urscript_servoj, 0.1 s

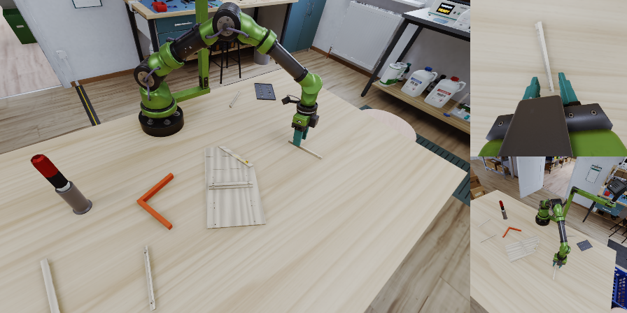R joints -45 49 2 75 -24 58 20, 394 387 37, 14 4 -99, 27 -96 0, 40. Camera 703 -203 584, -50 44 -74, 59 80 8
servoj([-0.7777, 0.8497, 0.0434, 1.3021, -0.4115, 1.0174, 0.3420])
rq_move(147)

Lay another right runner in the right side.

servoj([-0.7779, 0.8452, 0.0432, 1.2988, -0.4132, 1.0268, 0.3377])
